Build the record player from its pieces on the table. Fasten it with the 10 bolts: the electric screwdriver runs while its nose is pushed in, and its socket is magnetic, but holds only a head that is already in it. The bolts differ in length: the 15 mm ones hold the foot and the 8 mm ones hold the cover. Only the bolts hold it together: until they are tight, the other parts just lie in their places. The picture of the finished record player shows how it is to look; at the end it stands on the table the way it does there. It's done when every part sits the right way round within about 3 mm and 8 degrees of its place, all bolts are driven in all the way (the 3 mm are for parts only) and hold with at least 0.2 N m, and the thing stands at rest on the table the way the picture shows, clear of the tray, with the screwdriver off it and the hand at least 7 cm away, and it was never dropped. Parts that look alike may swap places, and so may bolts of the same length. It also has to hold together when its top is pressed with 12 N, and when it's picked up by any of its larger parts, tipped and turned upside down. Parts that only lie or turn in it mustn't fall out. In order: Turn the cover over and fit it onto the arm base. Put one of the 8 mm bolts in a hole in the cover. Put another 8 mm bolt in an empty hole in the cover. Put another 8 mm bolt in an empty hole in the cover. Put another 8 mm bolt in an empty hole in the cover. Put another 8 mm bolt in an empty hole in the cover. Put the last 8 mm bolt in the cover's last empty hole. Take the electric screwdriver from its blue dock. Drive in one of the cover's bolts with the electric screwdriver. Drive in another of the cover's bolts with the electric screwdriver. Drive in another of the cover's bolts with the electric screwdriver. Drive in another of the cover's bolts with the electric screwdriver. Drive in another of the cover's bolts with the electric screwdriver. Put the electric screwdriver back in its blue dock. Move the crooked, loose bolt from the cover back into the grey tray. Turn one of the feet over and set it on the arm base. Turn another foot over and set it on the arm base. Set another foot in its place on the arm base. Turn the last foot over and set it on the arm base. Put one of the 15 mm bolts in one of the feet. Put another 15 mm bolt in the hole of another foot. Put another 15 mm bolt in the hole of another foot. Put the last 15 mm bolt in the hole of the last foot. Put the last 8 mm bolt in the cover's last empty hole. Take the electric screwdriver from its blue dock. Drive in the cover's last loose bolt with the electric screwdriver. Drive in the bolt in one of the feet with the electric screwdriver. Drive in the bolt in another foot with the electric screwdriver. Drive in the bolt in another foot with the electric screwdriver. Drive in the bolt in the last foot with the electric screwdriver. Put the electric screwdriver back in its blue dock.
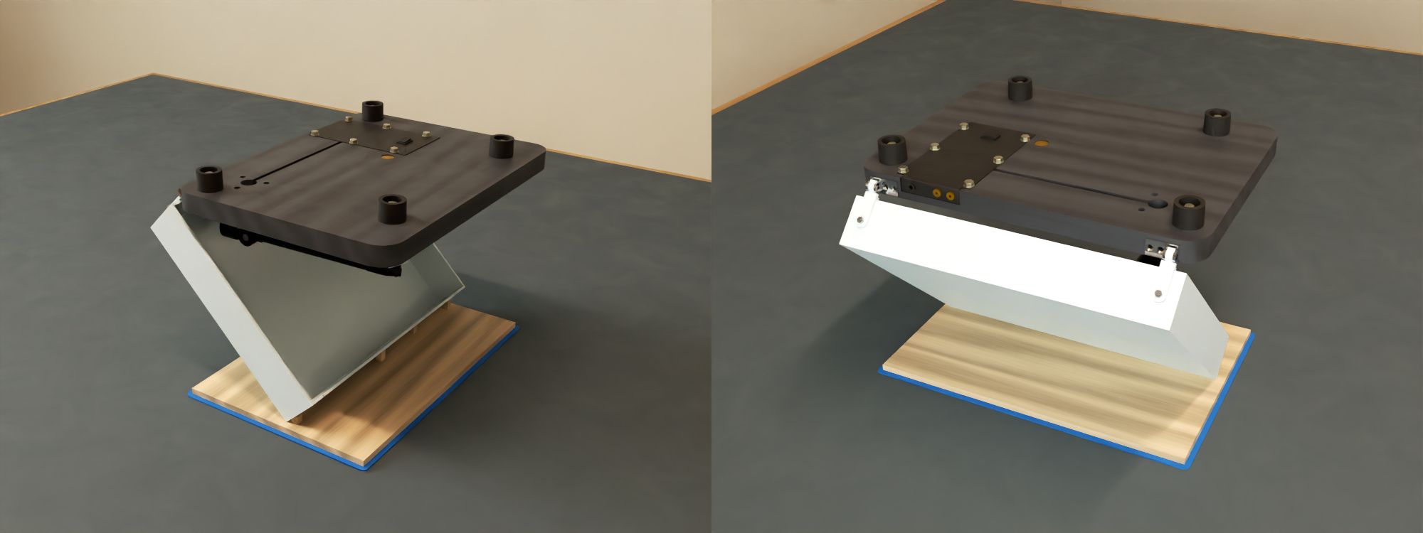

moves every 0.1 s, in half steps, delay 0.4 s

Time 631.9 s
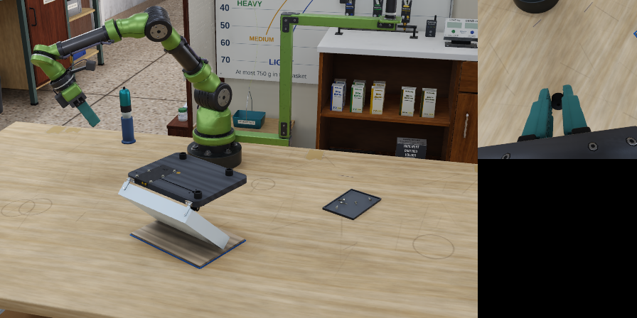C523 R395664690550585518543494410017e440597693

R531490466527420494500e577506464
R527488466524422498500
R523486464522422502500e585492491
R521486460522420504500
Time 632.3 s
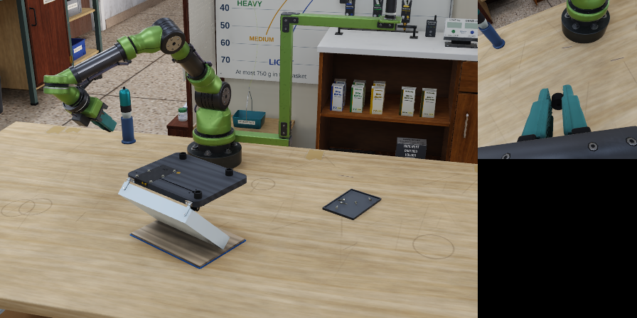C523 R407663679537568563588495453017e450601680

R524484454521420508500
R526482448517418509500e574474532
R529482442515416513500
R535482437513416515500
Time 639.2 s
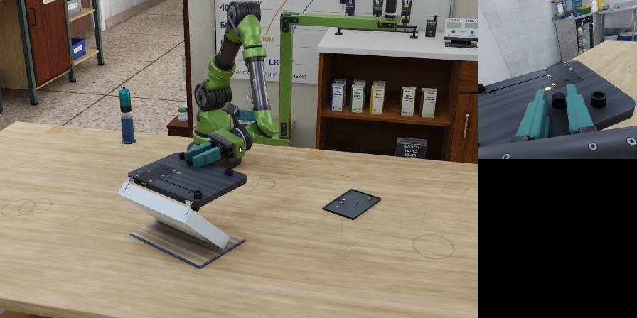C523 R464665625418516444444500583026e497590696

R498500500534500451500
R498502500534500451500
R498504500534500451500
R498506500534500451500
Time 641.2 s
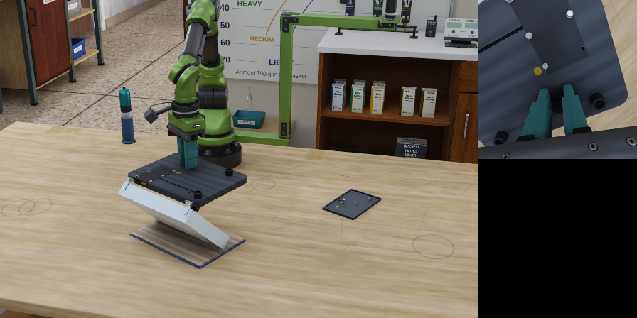C523 R463668624500600500444500583018e472586698

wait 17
R500498500
R498492500500504498500
R496484500498510496500
R496478500496520494500
R494478498495534490500
R490480497493546485500
R490484497493554481500
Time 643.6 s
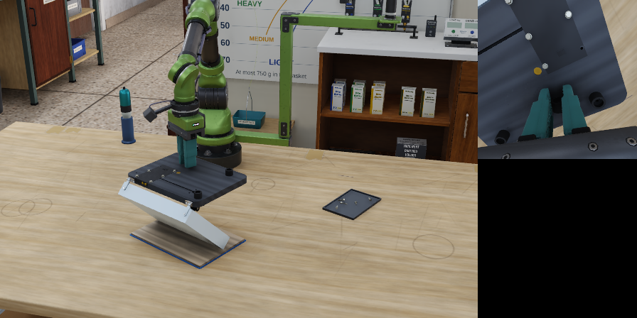C523 R462667624501600499445501584017e472585698

R490488495494558479500
R488492495494558477500
R486492495496558476500
R486494495498560474500
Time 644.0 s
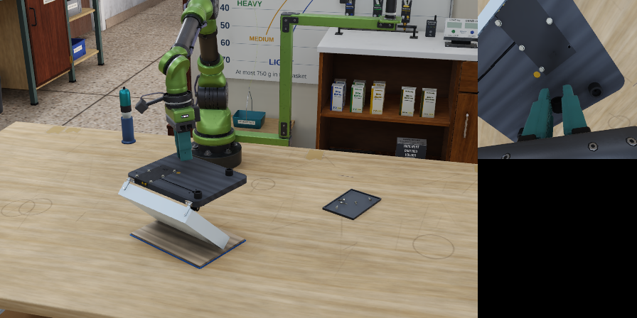C523 R461662624509599494471509595017e472584700

R488494495500558474500
R488496497502556472500
R488496497502556470500
R486494495505556468500
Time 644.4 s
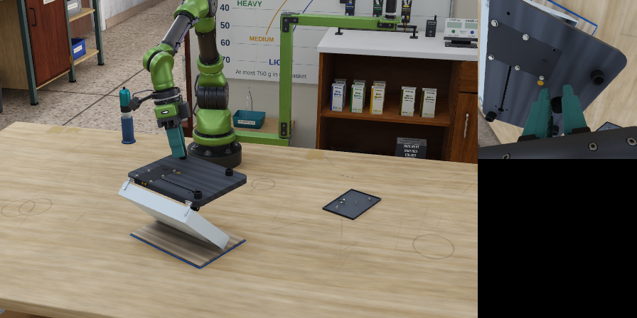C523 R458660623521596484517513598017e470584703

R484494495507554466500
R486498495509552465500
R486498495511552465500
R486496495511550463500
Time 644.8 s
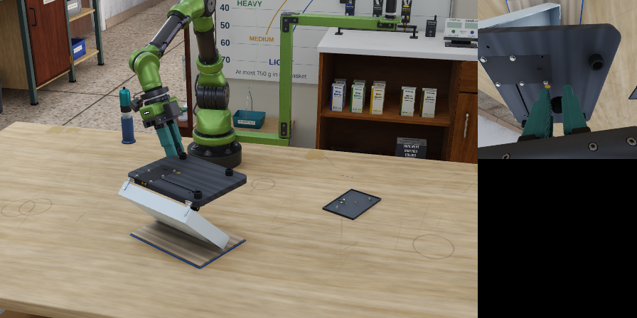C523 R456659622532591473558503581017e468583704

R484496495513548461500
R484496497515548461500
R486496497515546459500
R486498497517544457500e491508483
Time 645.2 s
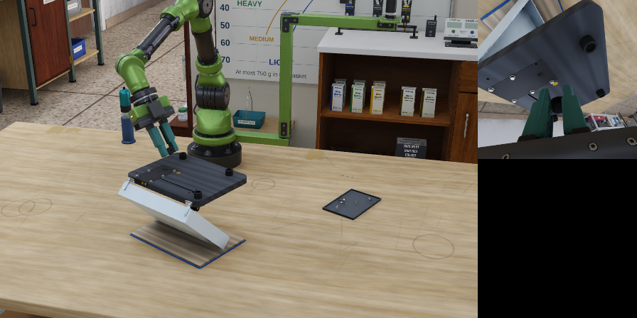C523 R453658621543583465583479552017e466584704

R484500497519542457500
R486498495520542455500
R484498497522540454500
R484498497522536454500
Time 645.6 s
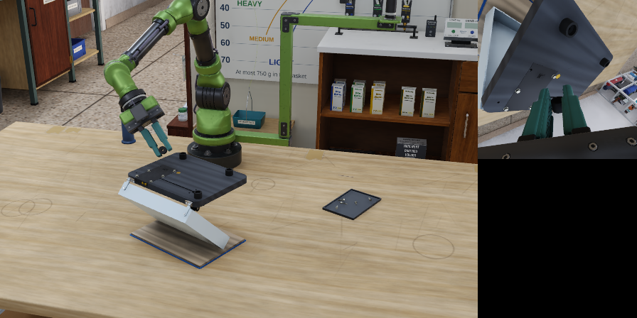C523 R449658620553573456584449517017e463585702

R482498495524536454500
R484498495524534452500
R484498497526532450500
R484500497526530450500
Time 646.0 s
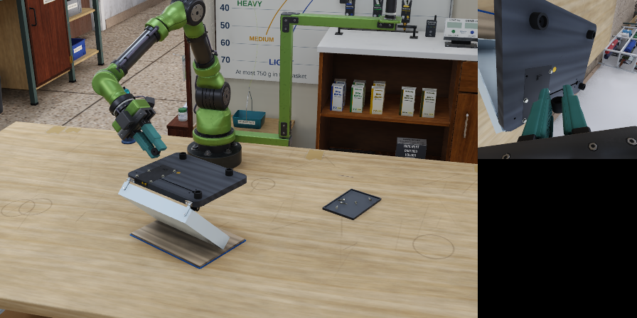C523 R446657619561561450562424484017e461587698

R484500497528526450500
R484500497528524448500
R482500497528524448500
R482500497528520448500
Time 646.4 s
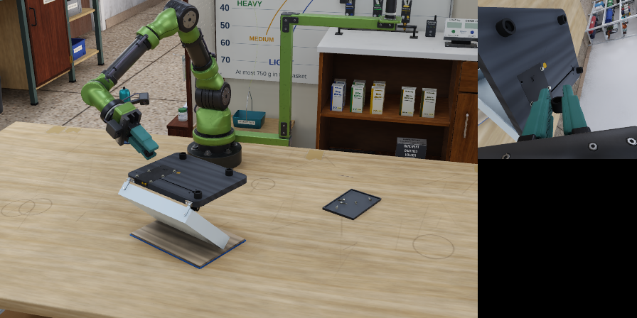C523 R442657618568547443524413456017e456590694

R482502497530518446500
R484502497530516446500
R486504499530514446500
R486506499532510446500
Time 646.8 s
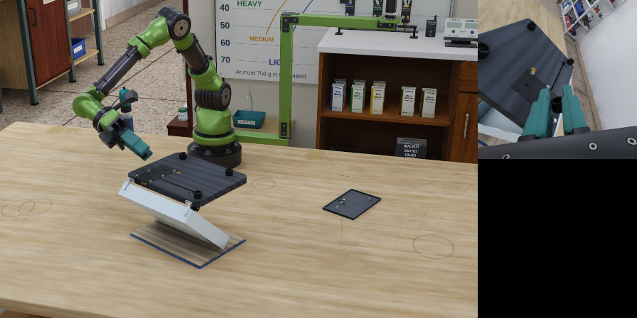C523 R439657617572533439482424438017e451594689

R484508499532508446500e478532476
R484510499530506450500
R488514499526506456500
R490514499519504465500
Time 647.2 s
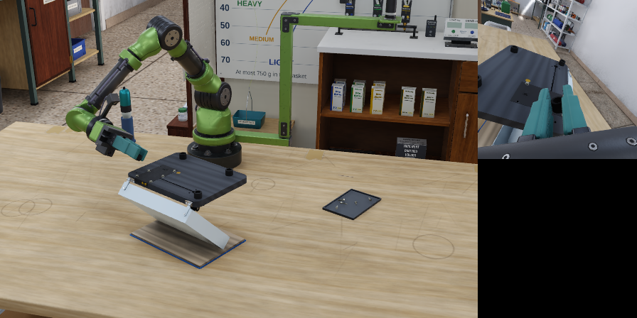C523 R435657617575517437449454427017e446599685

R490512499512502477500
R494508500507500489500
R498504500
hold
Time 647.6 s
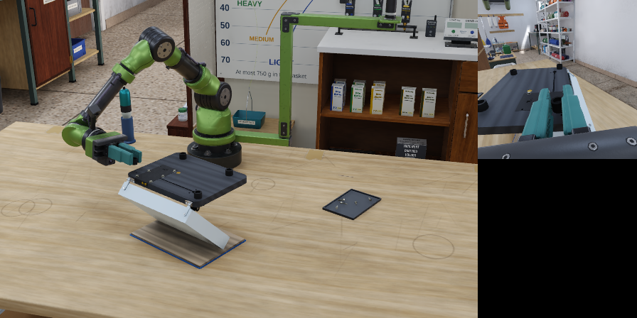C523 R432660617576503435436491424017e441606681

hold
hold
hold
hold
hold
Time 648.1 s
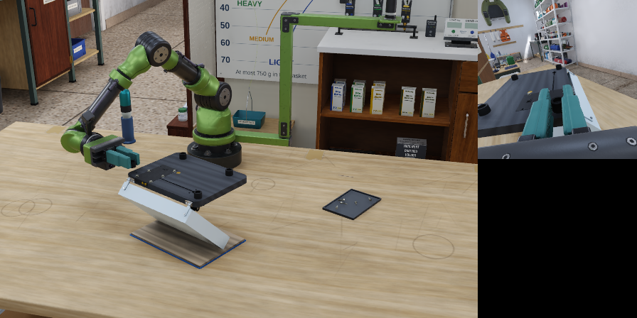C523 R431661617576500435435500424017e439609680

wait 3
R500502500
R504504496
R509508491
R513512489
R513512489
R507510493
R500508496
hold
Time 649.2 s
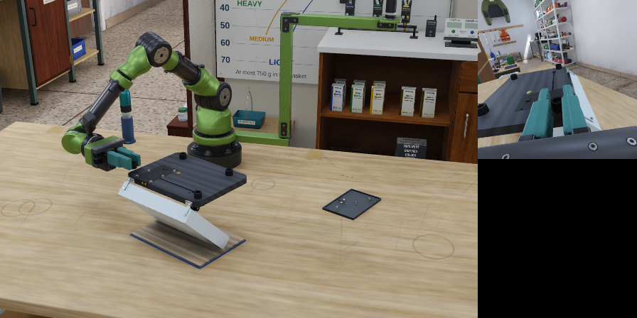C523 R432662616576500435435500424017e439609679

hold
hold
hold
hold
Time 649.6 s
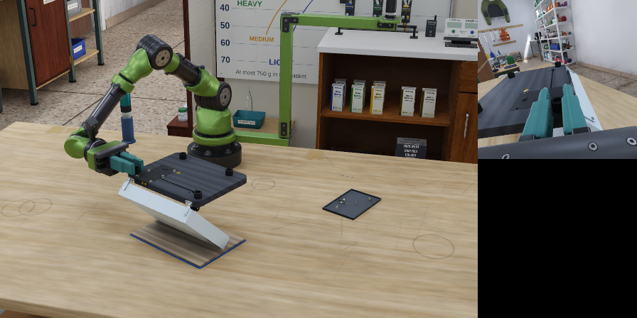C523 R434664614576500435435500424017e440610677

R500500502500500500514
R500500502500500500509
R500500500
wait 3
R500496502
R496486504
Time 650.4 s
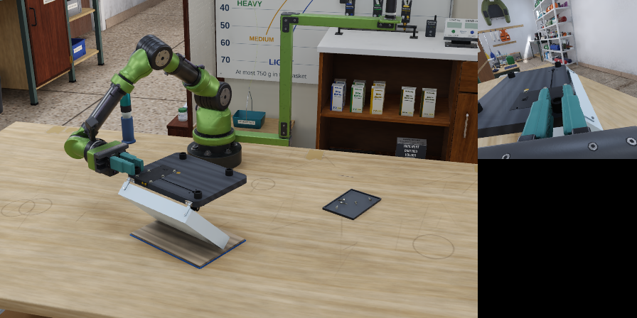C523 R434664614576500435435500424021e439610677

R489476509
R478470520
R474476524
R483486515
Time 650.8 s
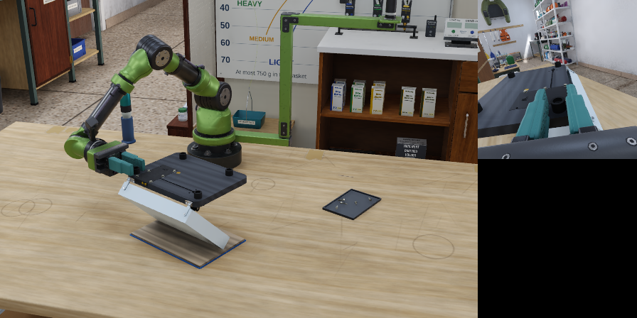C523 R434664614576500435435500424026e439610677

hold
hold
hold
hold
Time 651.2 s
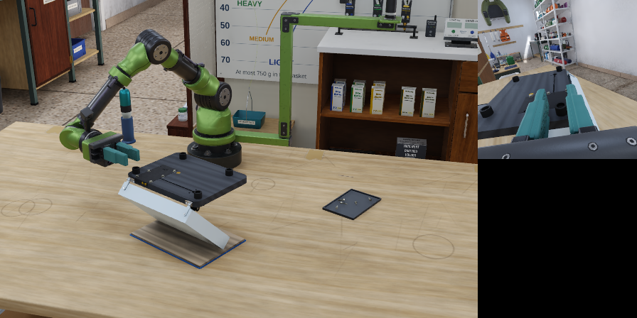C523 R430659618576500435435500424026e438607681

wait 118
R500498500
R506492502502500502500
R516484505502500506483
R536476507503500512500
R555472512506500521500
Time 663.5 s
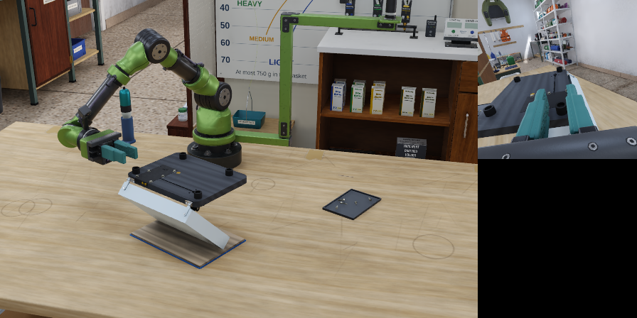C523 R429658618576500435435500424026e438607682

R575472518510498529500
R588476523511496535500
R596484526511496537500
R600492526511494539500
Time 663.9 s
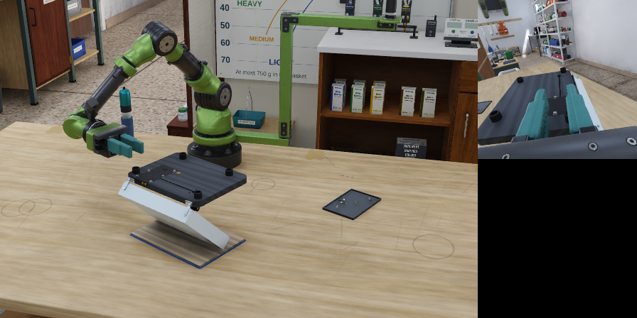C523 R435655620576506435435497424021e443603683

R602498528511494537500
R604504530513494537500
R602508530513492537500
R600512530513490535500
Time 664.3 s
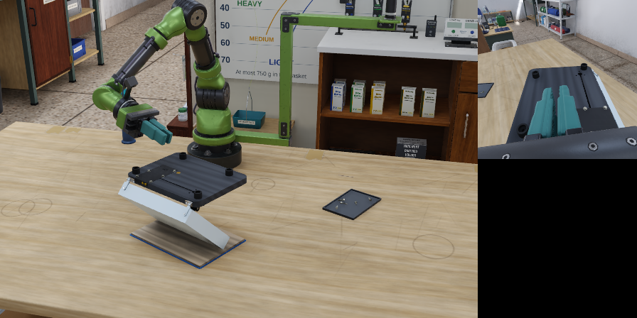C523 R454650625572531438439486422009e462588694

R600516532513490535500
R600516532513492535500
R598518530513492533500
R598522532513490533500
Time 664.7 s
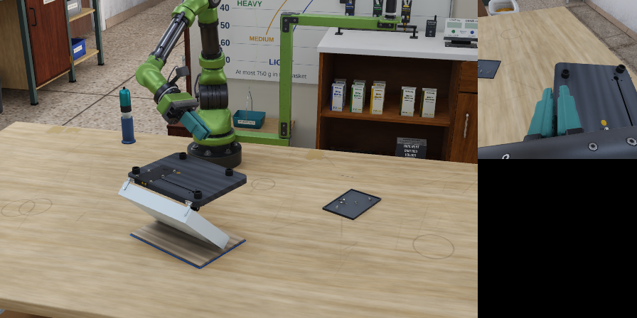C523 R476651631564555446448478417009e472580718

R596524532516488531500
R596524530516488531500
R596528528516488529500
R596532528516488529500
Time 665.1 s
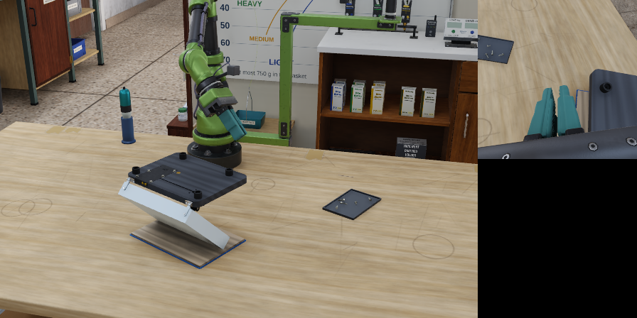C523 R498655638550574456460475412009e471579733

R594538530518488528500
R592544529518488528500
R590550529516488527500
R588554527516488525500
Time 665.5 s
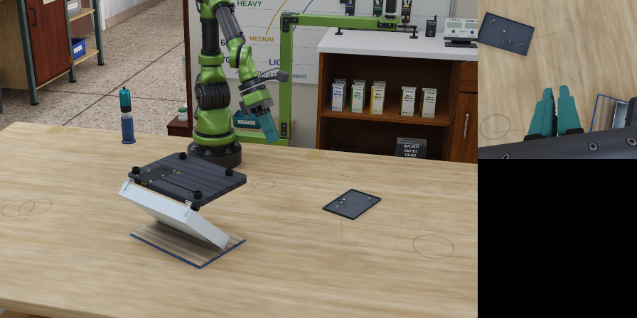C523 R519661644535589470475477406009e474579730

R582558527516488523500e573528434
R574566526516488521500
R564576523515490519500e568544433
R555584516513492515500e556550430
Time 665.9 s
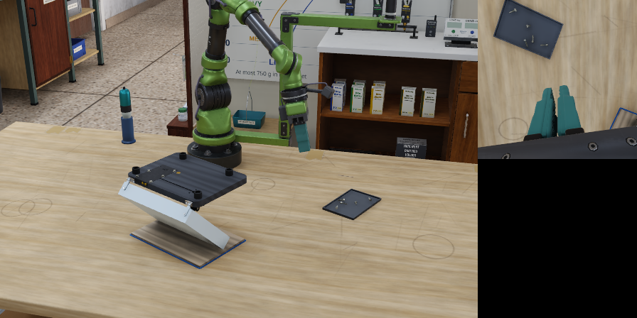C523 R539671650517597484488486402009e483580716

R543582509509494509500
R534574507506496504500e538542455
R520556504e519532465
R510536501
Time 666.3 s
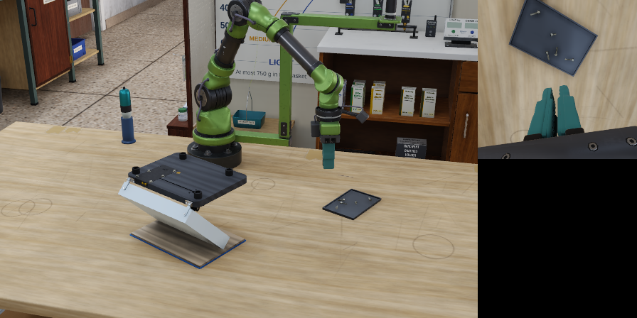C523 R555686656502600496497496400009e499588701

R504518500
R500506500
hold
hold
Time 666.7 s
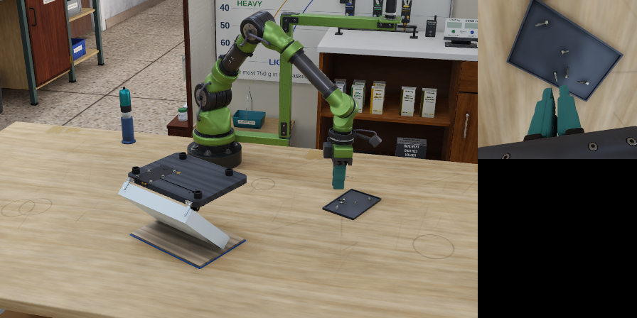C523 R561700657498600500500500400009e507598690

hold
hold
hold
hold
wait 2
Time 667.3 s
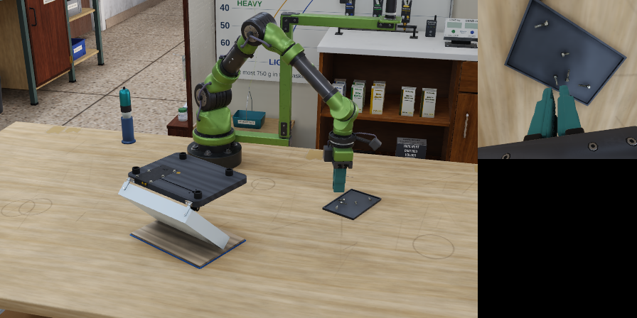C523 R561702657499600500500500400009e508599689

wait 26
R502502500
R508508501
R518516499
R526524500
R530528500
R524526502e517524485
R514520501
R506512500e499512486
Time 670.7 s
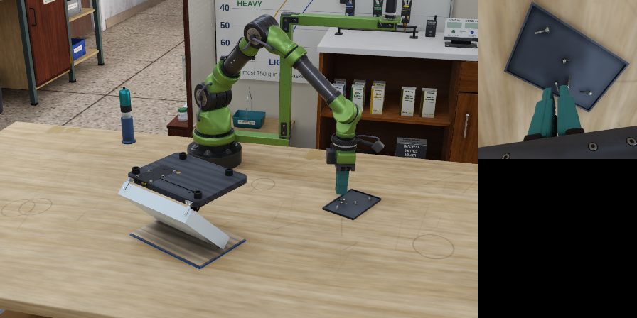C523 R564704657498600500500500400009e510600689

R502506498
hold
R500502500
hold
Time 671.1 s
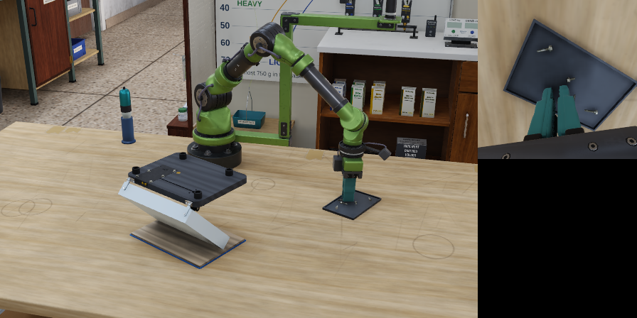C523 R568709657498600500500500400009e514605686

hold
hold
R498500502
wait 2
R498500500
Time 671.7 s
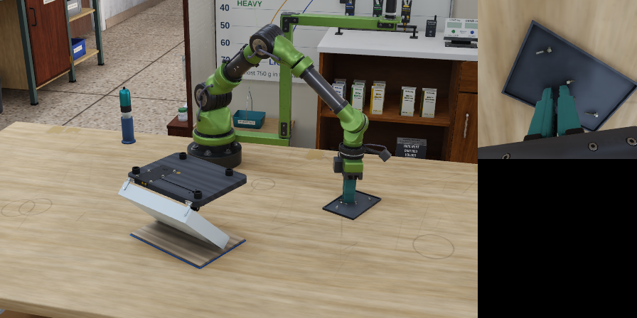C523 R568710657499600500500500400009e513606685

R498500500500500500491
hold
hold
hold
hold
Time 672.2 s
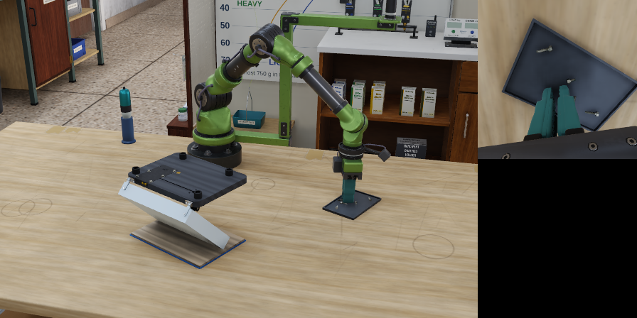C523 R568710657498600500500500400009e513605685

hold
hold
hold
hold
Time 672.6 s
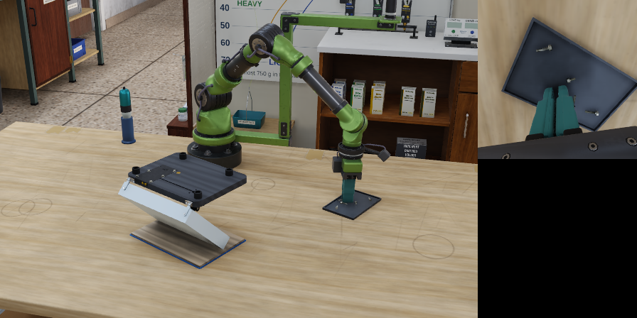C523 R568710657498600500500500400006e513605685

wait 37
R500496500
R500488500
R498476500
R496454500
R490432499498500498500
R482416497496502496500
R471408492494504494500
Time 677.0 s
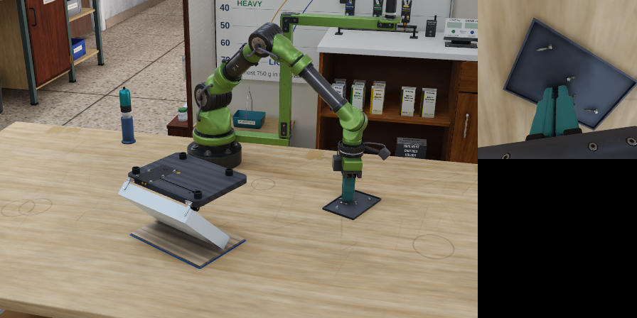C523 R568708657498600500500500400006e513605685

R461408487493506489500
R451414482491508485500
R441420479489510483500
R432426477489510481500
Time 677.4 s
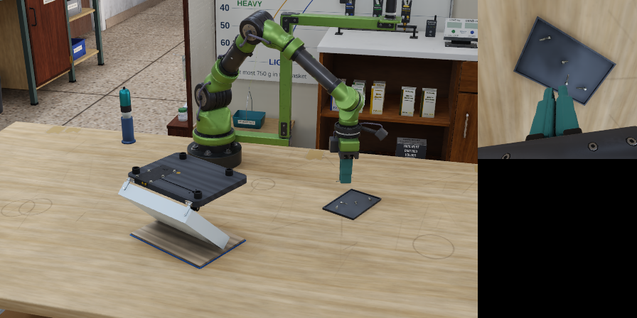C523 R565693656501600498499498400006e507597690

R424434472488510479500
R418440469488512477500
R412448471488512475500
R410454473488512475500
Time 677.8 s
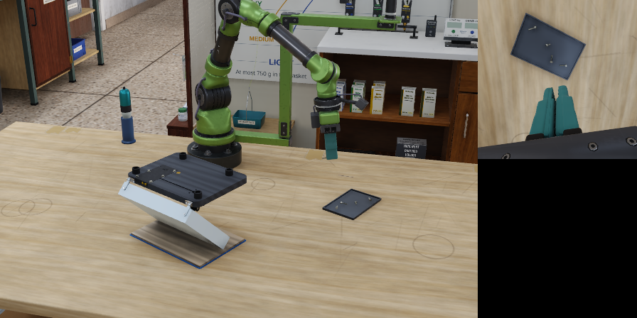C523 R553674653513599490492491401006e493586701

R408462469488512475500
R408466467488512475500
R406470466488512473500
R404474466490510473500
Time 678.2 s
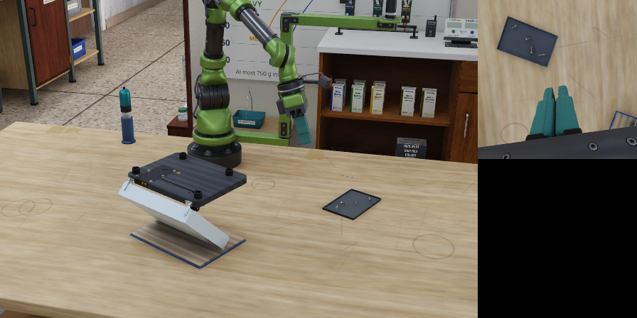C523 R535662646529593479481484403006e480580717

R404478466490510471500
R404482466488510471500
R404486468490508471500
R402490470490508471500
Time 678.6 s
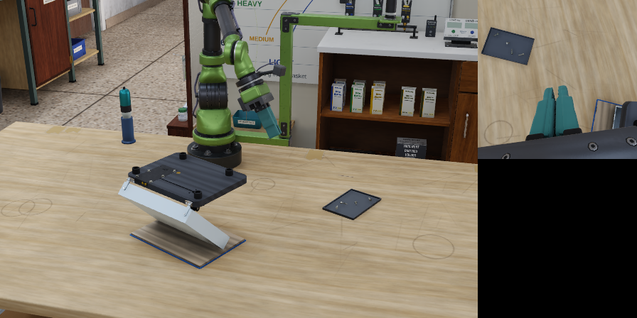C523 R515654639544584468469481407006e476579729

R400494468490508471500
R400496468490508471500
R400498468492508471500
R400500468492506469500
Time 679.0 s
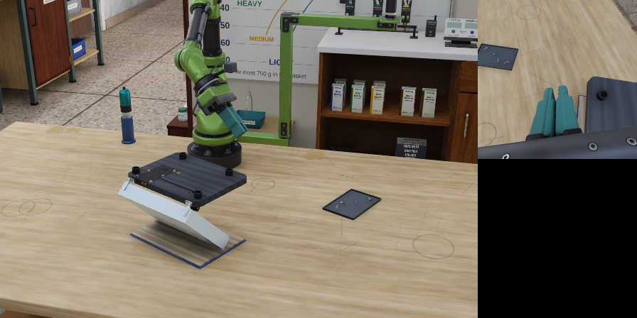C523 R494651632559569459458482411006e474579727

R400502470492506469500
R398506472492506469500
R398510472493506467500
R402514474493504467500
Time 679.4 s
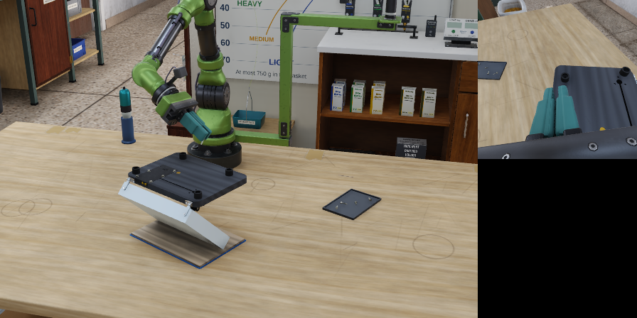C523 R472650626570552451449487415006e469581714

R412520475494504471500
R424526478494504475500
R443528483495502482500
R463524489499502490500
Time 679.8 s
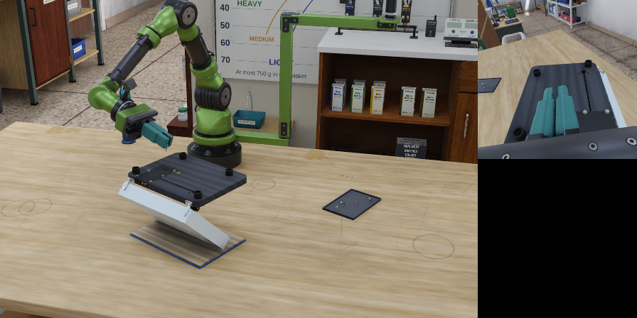C523 R450651619578532446444496417006e455589696

R483518493500502496500
R494510498
R498504500
hold
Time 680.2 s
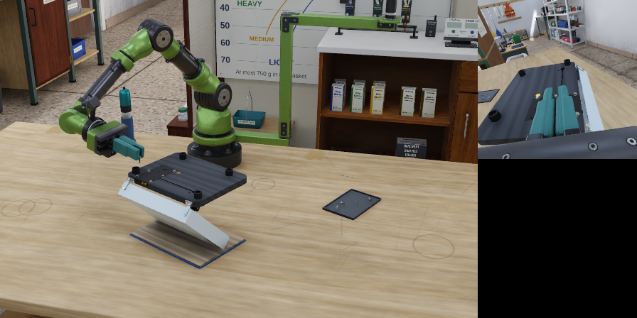C523 R435657615581517443442502418006e440601687

hold
hold
hold
hold
hold
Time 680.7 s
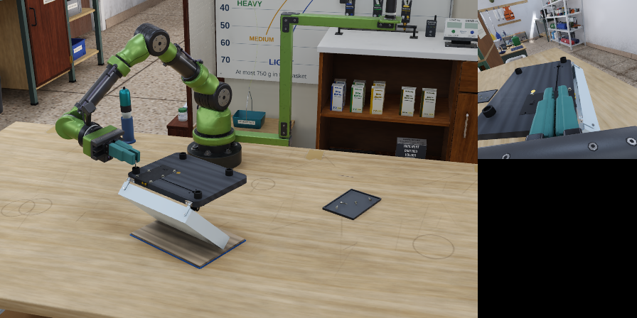C523 R433659615581516443442502419006e437604686

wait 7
R500502500
R500506500
R500510500
R500510500
R500508500
hold
hold
hold
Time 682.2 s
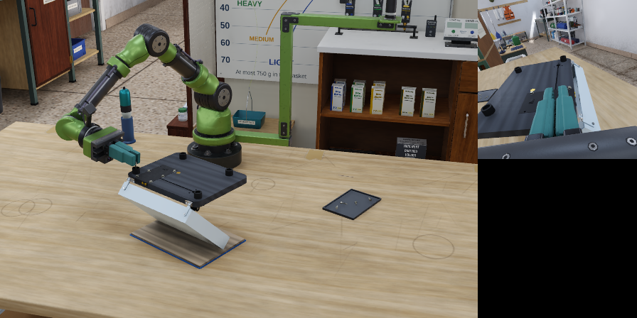C523 R433660615581516443442502419006e437605685

hold
hold
R500502500
R502504500
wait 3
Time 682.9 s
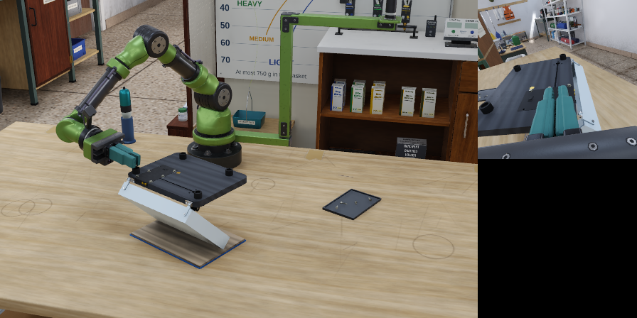C523 R433661615581516443442502419006e436605685

hold
hold
R500500500500500500515
R500500500500500500508
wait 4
R498498500
